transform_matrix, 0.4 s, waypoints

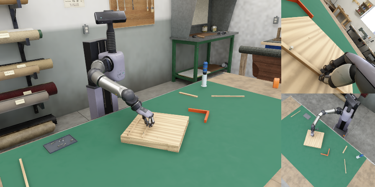R 635 -371 52, 3 9 -100, 98 18 5, 2, tips 13 30 105, 20 43 106, 6 46 105, -8 34 52. Base. Camera 1247 -1236 654, -56 74 -37, 81 59 -4
matrix: -0.183 0.982 0.033 0.635 0.980 0.180 0.087 -0.371 0.079 0.049 -0.996 0.052; gripper: 0.002; thumb: 0.013 0.030 0.105; index: 0.020 0.043 0.106; middle: 0.006 0.046 0.105; ring: -0.008 0.034 0.052
base: 0.000 0.000 0.000

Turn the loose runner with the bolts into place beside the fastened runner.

matrix: -0.183 0.982 0.033 0.635 0.980 0.180 0.087 -0.371 0.080 0.049 -0.996 0.051; gripper: 0.000; thumb: 0.014 0.033 0.103; index: 0.019 0.041 0.105; middle: 0.005 0.044 0.105
